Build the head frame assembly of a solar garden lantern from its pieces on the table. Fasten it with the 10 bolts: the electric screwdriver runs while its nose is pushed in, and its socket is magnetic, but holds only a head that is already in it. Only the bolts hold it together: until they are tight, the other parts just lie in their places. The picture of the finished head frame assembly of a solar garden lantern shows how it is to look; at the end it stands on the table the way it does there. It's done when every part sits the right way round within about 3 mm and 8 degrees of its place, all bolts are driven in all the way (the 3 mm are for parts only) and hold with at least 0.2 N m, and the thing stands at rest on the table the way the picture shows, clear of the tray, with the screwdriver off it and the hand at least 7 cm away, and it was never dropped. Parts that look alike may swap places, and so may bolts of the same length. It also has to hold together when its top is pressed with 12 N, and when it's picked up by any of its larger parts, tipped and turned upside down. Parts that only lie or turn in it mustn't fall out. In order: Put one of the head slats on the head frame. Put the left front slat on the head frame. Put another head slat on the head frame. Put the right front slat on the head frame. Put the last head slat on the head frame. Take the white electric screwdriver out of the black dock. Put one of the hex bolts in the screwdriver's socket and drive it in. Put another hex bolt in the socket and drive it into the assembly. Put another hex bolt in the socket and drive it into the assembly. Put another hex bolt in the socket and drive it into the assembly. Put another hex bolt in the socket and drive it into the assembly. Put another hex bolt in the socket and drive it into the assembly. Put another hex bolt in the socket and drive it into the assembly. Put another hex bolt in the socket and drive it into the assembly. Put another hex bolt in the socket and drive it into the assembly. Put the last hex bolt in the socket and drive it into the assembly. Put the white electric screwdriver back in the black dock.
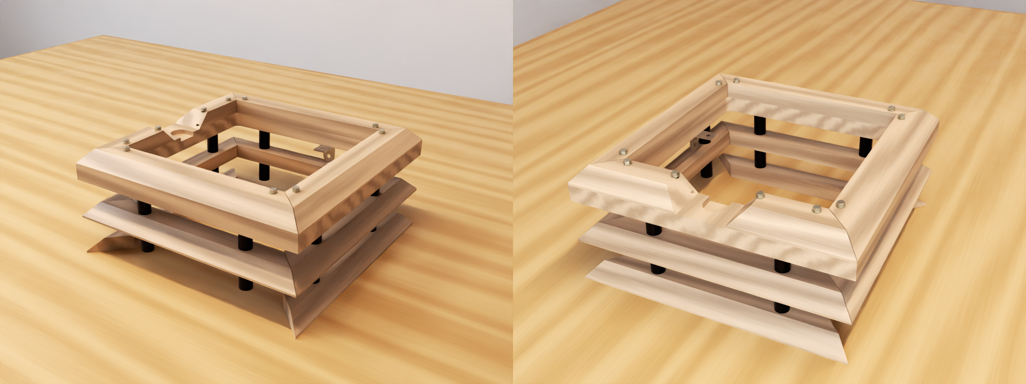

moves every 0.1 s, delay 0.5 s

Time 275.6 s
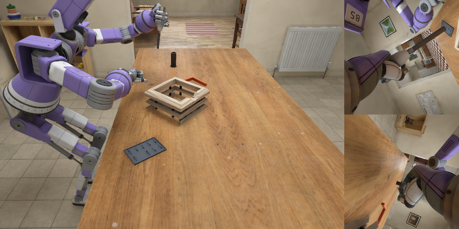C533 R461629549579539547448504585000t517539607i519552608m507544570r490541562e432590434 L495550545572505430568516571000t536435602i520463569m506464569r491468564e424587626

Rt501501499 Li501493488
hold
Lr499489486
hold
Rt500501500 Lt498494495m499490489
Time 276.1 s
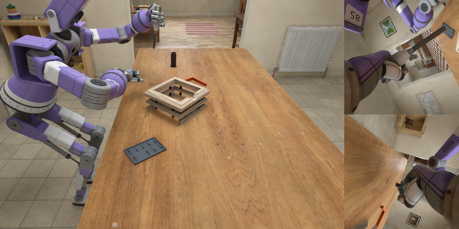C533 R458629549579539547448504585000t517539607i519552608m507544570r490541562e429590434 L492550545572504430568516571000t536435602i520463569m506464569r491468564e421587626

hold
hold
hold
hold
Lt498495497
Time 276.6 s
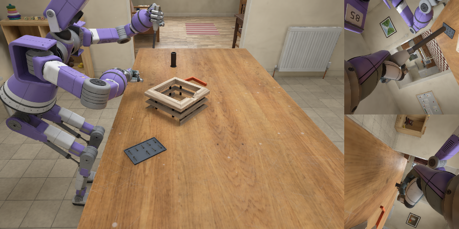C533 R458629549579539547448504585000t518539606i519552608m507544570r490541562e429590434 L492550545572504431568516571000t536435602i520463569m505464569r491468564e421587626

Lr498489486
Lm500490489
L499500500
R500502500 L498505501
R500505501 L495511502
R501507501 L492521503t499495498m501490489r499489486
R501507501 L489529503
R502511502 L486538504e482528508
R502514502 L484542505
R502517502 L483546505e476533506
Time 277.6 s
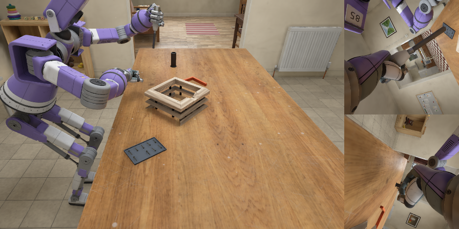C533 R458630549579539547448504585000t518539607i519552608m507544570r490541562e429591435 L491552545572504431568516572000t535434601i520463569m505464569r490468564e420588627

R501516502 L483546505
R501515501 L483546504t498494496e476532500
R501514500 L484545503501501500500
R501513500 L486542501e479529495
R500511500 L489537498
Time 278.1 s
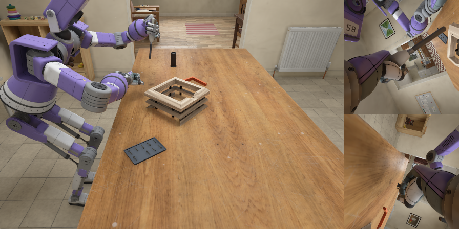C533 R459636550579539547448504585000t518539607i519552608m507544570r490541562e428596436 L484572548572504431568516572000t536435602i520463569m506464569r491468564e410602632

R500508500 L493528496m500490489
R500505500 L496521495r500489486
R499504500 L498514496
R499503499 L499509497
hold
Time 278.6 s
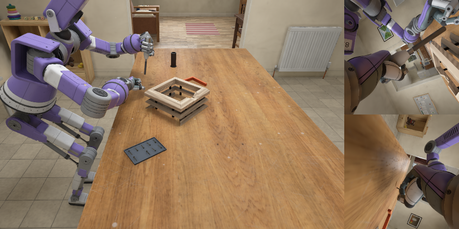C533 R459643550579539547448504585000t518539607i519552608m507544570r490541562e427602437 L476593549572504430569516571000t536435602i520463569m506464569r491468564e398618631

Lr499489486
Lm499490489
Li502493488
hold
Lt498494496
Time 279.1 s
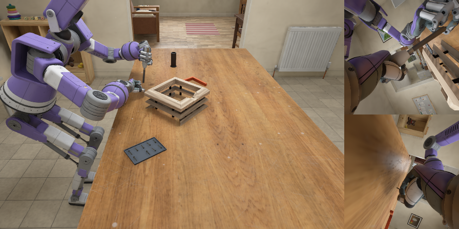C533 R459645550579539547448504585000t518539607i519552608m507544570r490541562e426604437 L475602547571504430569516571000t536435602i520463569m506464569r491468564e395622629

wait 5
L500500500m500491488
R500503500 L500501500r498489486
R499506500 L500503499
R499506500 L500505499
R499505500 L500507498
R499504500 L500507498m501490489r499489486
L500506499
R500502500 L499504499
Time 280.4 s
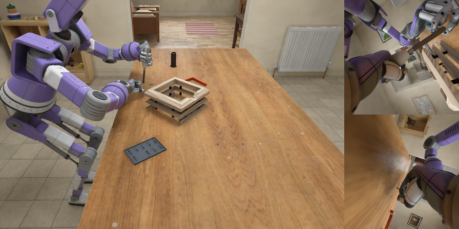C533 R459647550579539547448504585000t518539607i519552608m507544570r490541562e426605437 L475603547571504430569516571000t536435602i520463569m505464568r491468564e395622629

R500502500 L499503500
hold
L500500500m500490489
hold
Li501493487
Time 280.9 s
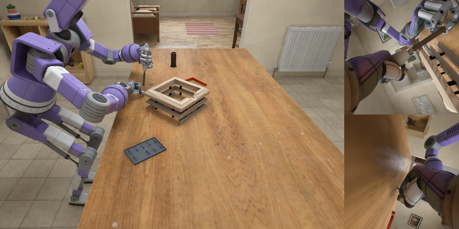C533 R459648550579539547448504585000t518539607i519552608m507544570r490541562e425606437 L475606547571504430569516571000t536435602i520463569m506464568r491468564e395624628

hold
hold
hold
hold
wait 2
Lm499490489r500489487
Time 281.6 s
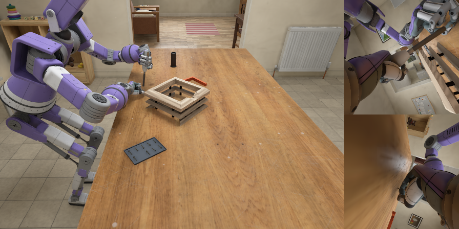C533 R459649550579539547448504585000t518539607i519552608m507544570r490541562e425606437 L475606546571504430569516571000t536435602i520463569m506464568r491468564e395624628

hold
Li501493488
Lm500490489
hold
Lr499489487
hold
hold
hold
hold
Li502493488
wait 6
Lt499493496m501490489r498489487
hold
hold
L501500499r499489487
L503504494501500502500m500490489
L506508490501501504500
L505509491501501504500
L503507496501500503500
L501503499501500502500t498494496i501492488
L500501500
hold
hold
Lm499490489
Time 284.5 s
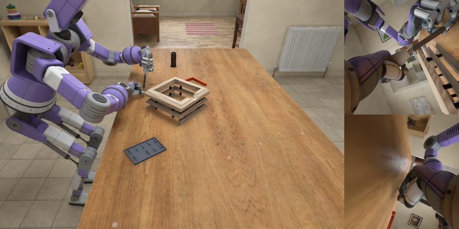C533 R459649550579539547448504585000t518539607i519552608m507544570r490541562e425606437 L476610543570507429569518570000t536435602i520463569m506464568r491468564e397625625

Lt498494496
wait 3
L500500500
L499501500
L499501500t498494497m500490489
Rt499501499 L500501500
L500501500
hold
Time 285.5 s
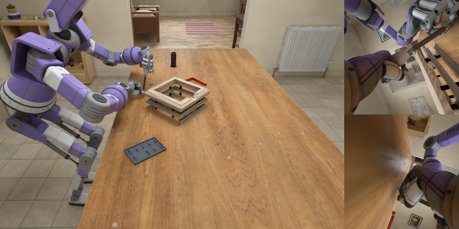C533 R459649550579539547448504585000t518539607i519552608m507544570r490541562e425606437 L477611543570508429569518571000t536434602i520463569m505464568r491468564e397625625

L499500500m501490490
L499501500
hold
L500501500m500490489
L500501499r500489487
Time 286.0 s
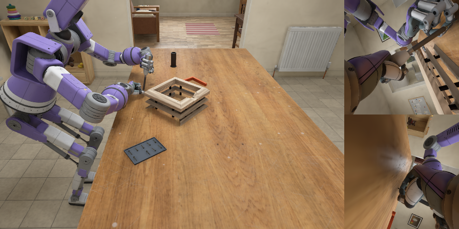C533 R459649550579539547448504585000t517539607i519552608m507544570r490541562e425606437 L476611543570508429569518571000t536435602i520463569m505464568r491468564e397625625

L499502499
L500499500
Rt501501500 Lr499489487
Lt497494495i502492488
hold
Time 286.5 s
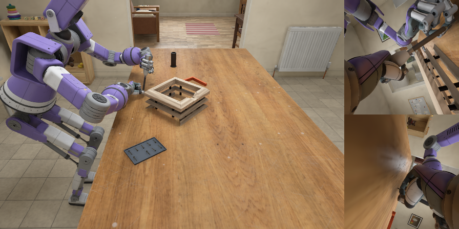C533 R459649550579539547448504585000t517539607i519552608m507544570r490541562e425607437 L476612543570509429569518571000t536435602i520463569m506464569r491468564e397625625

hold
Rt500502499
hold
Lt498495497
hold
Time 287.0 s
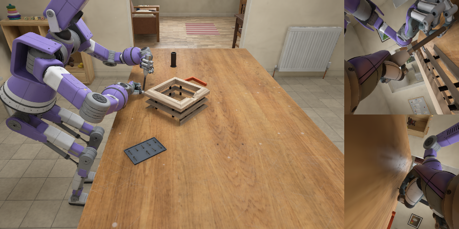C533 R459649550579539547448504585000t518539607i519552608m507544570r490541562e425606437 L476611543570509429569518571000t535434601i520463569m506464569r491468564e397625625

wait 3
L500499500t498495498m499491489
L500497500
L501494501r498489487
L501492503
L501493503t499495497
hold
Lr499489487
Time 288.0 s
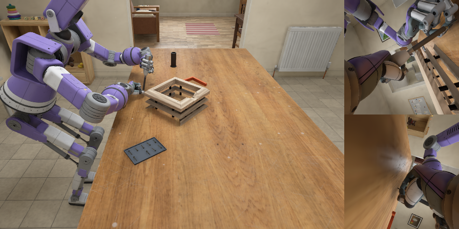C533 R459649550579539547448504585000t518539607i519552608m507544570r490541562e425606437 L476611543570508429569518571000t535435602i520463569m505464569r491468564e397625625

Lt498494496m500491488
hold
hold
hold
Lm501490489
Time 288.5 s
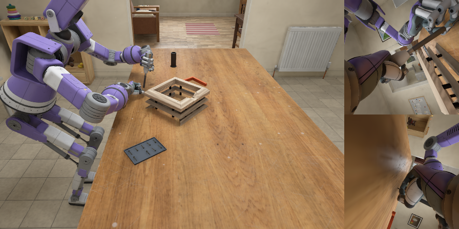C533 R459649550579539547448504585000t518539607i519552608m507544570r490541562e425606437 L477609544570508429569518571000t536435602i520463569m506464568r491468564e397624626

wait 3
Lr499489487
Rt501504498i501496498m500500499r500500499
Rt501505497i501495497m500500497r500501497
Lm500490489
Rm500500497r500501497
Rm500500497r500501497
hold
Rm500501497r500501498 Li501492488
Lm499490489
hold
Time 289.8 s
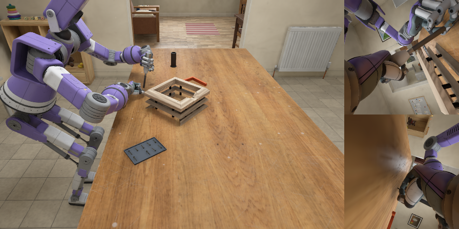C533 R459649550579539547448504585000t518539607i519552608m507544567r490542559e425606437 L477609544570508429569518571000t536435602i520463569m506464569r491468564e397625626

hold
hold
hold
hold
Lr500489487
Lm500490489
hold
hold
hold
Lm501490489
hold
Lr499489486
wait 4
Lm500490489r498489487
hold
hold
hold
L500501501i502492488
L500502501
L499504500m499491489
L499504499
L499504499
L500503500r499489487
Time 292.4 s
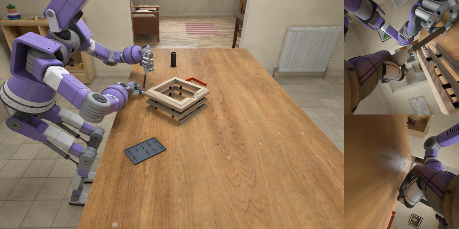C533 R459649550579539547448504585000t518539607i519552608m507545563r490543556e425606437 L477609544570508429569518571000t536435602i520463569m506464569r491468564e397625626

L500503500
L500502499
L500502499
L500503499m500490489
L500504499
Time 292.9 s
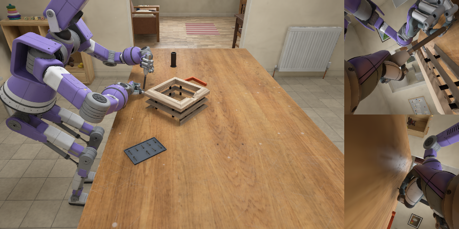C533 R459649550579539547448504585000t518539607i519552608m507545563r490543556e425606437 L477611544570508429569518571000t536435602i520463569m505464569r491468564e397626625

L500505498r500489487
L499505498
L499505499m501490489
L499503500
L499500501
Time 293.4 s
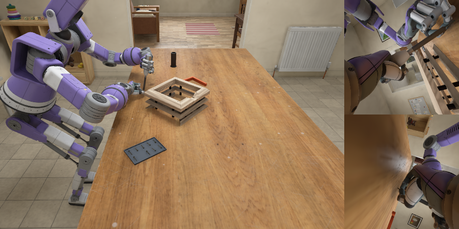C533 R459649550579539547448504585000t518539607i519551608m507545563r490543556e425606437 L477612543570509429568518571000t536435602i520463569m505464569r491468564e397626625

hold
L500501500
hold
hold
Lr499489486
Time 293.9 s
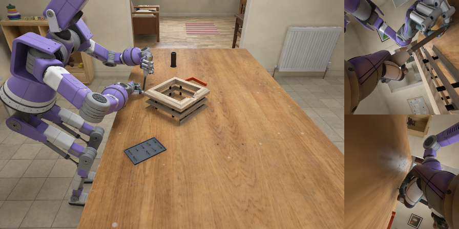C533 R459649550579539547448504585000t518539606i519552608m507545563r490543556e425607437 L476612544570510429568518571000t536435602i520463569m506464569r491468564e397626625

hold
Lm500491489
hold
Lr498489487
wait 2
L500501500m499490489
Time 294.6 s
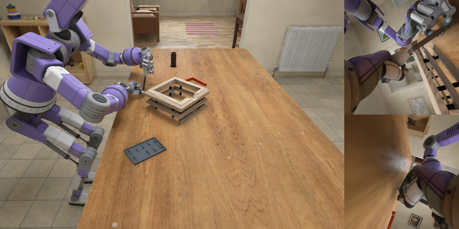C533 R459649550579539547448504585000t518539606i519552608m507545563r490543556e425606437 L477612544570509429568518571000t536435602i520463569m506464569r491468564e397626625

L499500501
L499499501
Rt500504498 L500497501r499489487
L501495501
L501494501
L501495501m500491489
hold
L500498500
L500498500i501492488m501490489
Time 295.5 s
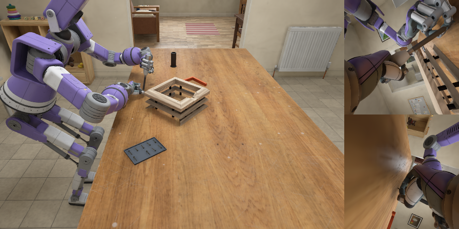C533 R459649550579539547448504585000t518539606i519552608m507545563r490543556e425606437 L477611544570509430568518571000t536435602i520463569m505464569r491468564e396626625

hold
hold
Lr500489487
Lt498495497
hold
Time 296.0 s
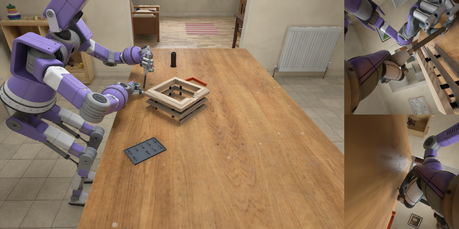C533 R459649550579539547448504585000t518539606i519552608m507545563r490543556e425606437 L477610544570508429569518571000t536435602i520463569m506464569r491468564e397625625

hold
Lr499489487
hold
Lm500491488
L500499500
L500497500
L500496500
Lm499490489
Ri501494496
Lr498489487
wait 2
Lm500490489
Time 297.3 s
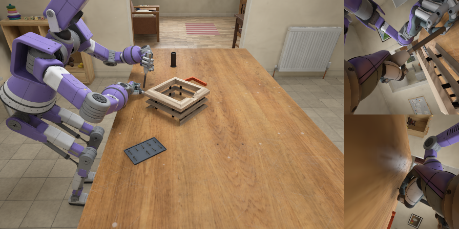C533 R459649550579539547448504585000t518539606i519552608m507545563r490543556e425606437 L477609544570508429569518571000t535435602i520463569m505464568r490468564e397625625

Lr499489487
Rt500504499
hold
Li502492488
Lm501490489
hold
Lt498494497
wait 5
Lm500490489r500489487
Lt498494496
hold
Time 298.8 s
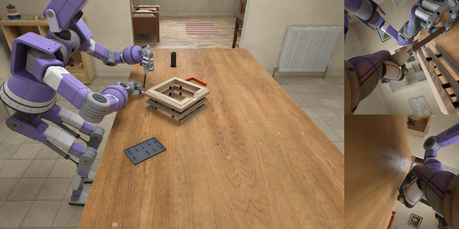C533 R459649550579539547448504585000t518539606i519552608m507545563r490543556e425606437 L477609544570508429569518571000t536435602i520463569m506464568r491468564e397625625

Lr499489487
L499502500t498494496
L498504500e497499503
L498504499
L499504499m499490489
L499504499
L499503500
L499502499
L500502499
L500503499
L500504499m500490489
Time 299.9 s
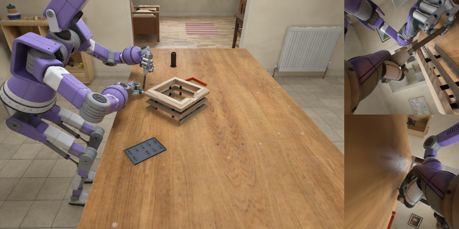C533 R459649550579539547448504585000t518539606i519552608m507545563r490543556e425606437 L476611544570508429569518571000t535435602i520463569m505464568r491468564e396626625

L500506498r498489487
L499506498
L499506498
Lr499489487
L499501501m501490489
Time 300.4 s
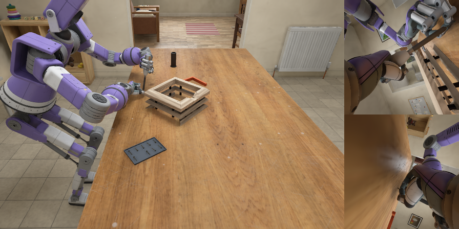C533 R459649550579539547448504585000t518539607i519552608m507545563r490543556e425606437 L476612544570509429569518571000t535435602i520463569m505464568r491468564e396626625

L500499501
Rt500503499 L500499501
hold
hold
Rm499500501r500500501
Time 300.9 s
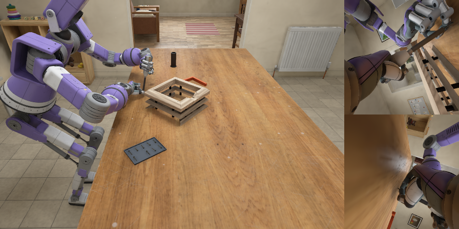C533 R459649550579539547448504585000t518539607i519552608m507545563r490543556e425607437 L476613543570510429568518571000t535435602i520463569m505464568r490468564e396626625

Rm499500502
Rr500499502 Lm500490489
Lr500489487
hold
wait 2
L500500500
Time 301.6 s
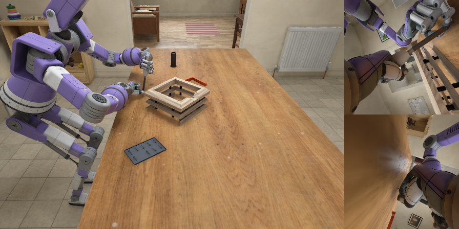C533 R459649550579539547448504585000t518539607i519552608m506545564r490542558e425607437 L476612544570509429568518571000t535435602i520463569m506464568r491468564e396626625

L499499500
L499497501r499489487
L500496502
L501494501
L501493501
Ri501495496 L501494501
L501496501
Lt499494496
hold
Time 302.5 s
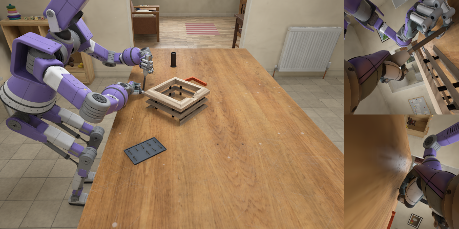C533 R459648550579539547448504585000t518539607i519552608m506545565r490542558e425606437 L476612544570508429569518571000t535435602i520463569m506464568r491468564e396626625

L500499500m499490489r498489487
Lt498494496
Ri501494496
Rr500500499
Rm500500499r500501499 Lm500490489
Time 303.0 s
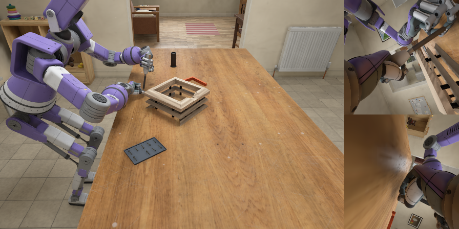C533 R459649550579539547448504585000t517539607i519552608m506545565r490542558e425606437 L477610544570508430569518571000t536435602i520463569m506464568r491468564e397626625

Ri502494495r500501498
hold
Ri501494495m500500499
Rt501505497i499497499
R500499500 Lr499489488
hold
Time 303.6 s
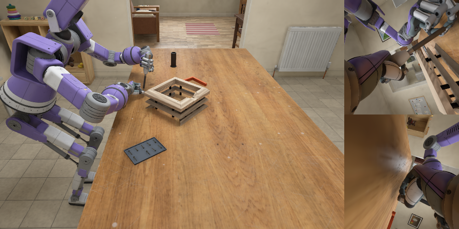C533 R459649550579539547448504585000t517539607i520552608m506545564r490543557e425606437 L477610544570508430568518571000t536435602i520463569m505464568r490468564e397626625

Ri501496498
Lm501490489
Rt500505498 Lt498495497
Li501492488r500489487
hold
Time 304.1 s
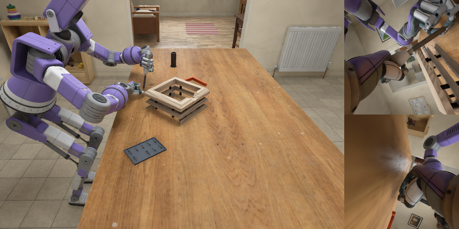C533 R459649550579539547448504585000t518540606i520550607m506545563r490543556e425606437 L477610544570508429569518571000t536435602i520463569m505464569r491468564e397625625

hold
Lm500490489r499489487
hold
hold
Lt498495497
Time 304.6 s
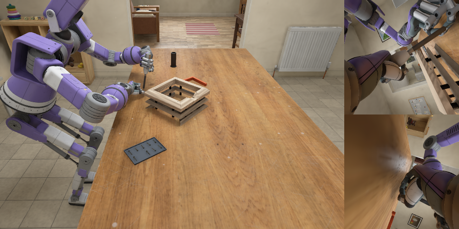C533 R459649550579539547448504585000t517540606i520550607m506545563r490543556e425606437 L477610544570508429569518571000t536435602i520463569m506464569r491468564e397625625

hold
hold
hold
hold
Lm499490489
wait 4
Lm500490489r498489486
hold
Lt498495498
hold
hold
hold
Lm501490489r499489487
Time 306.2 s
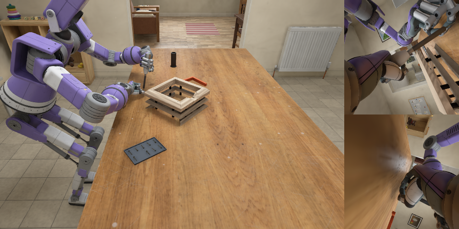C533 R459649550579539547448504585000t517540606i520550607m506545563r490543556e425606437 L477610544570509429569518571000t535435603i520463569m505464569r490468564e397625625

R500501500
Rt501501499i500500499m500499503r500499503 Lt498494496
R499500499t500496499i499506500m500498507r500497506 L500499499
R498499499t500494500i498510500m500500508r500499507 Li502493488
R497499498m500500506r500499506 L500498500
R496498498i499505501m500500502r500500505 L500497501
R495496497m500500502r500499503 L500497501r500489487
R493492495t500499500m500500502 L500496501t498494496m500490489
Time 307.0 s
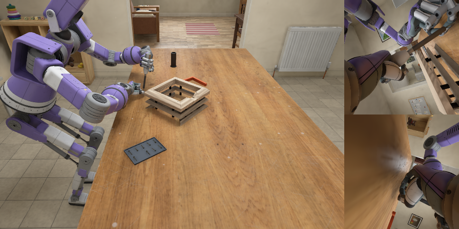C533 R459649550579539547448504585000t518540606i520551607m506544565r490542558e425607437 L477610544570509429569518571000t535435603i520463569m506464569r491468564e397625625

R492488493499501500500 L500495500
R490484489496502499500 L500494500e501495504
R491482485492504497500m500500501 L499494501
R494481481486507496500 L500492502
R501482480480509496500 L500491501r499489486
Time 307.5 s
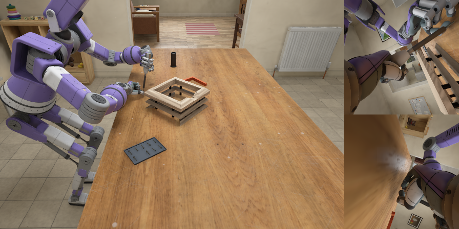C533 R457647549579539547448504585003t517534606i518560608m506543572r490540566e424606435 L477609544570508429569518571000t536435602i520463569m506464569r491468564e397625625

R510484481475509496500 L501490501
R516485481472509496500 L502488502501499500500m499490489
R518485481470509497500 L505487501501498500500
R516486480469508499500 L507487500501498500500
R509489476469507501500e508447533 L508487500501497500500
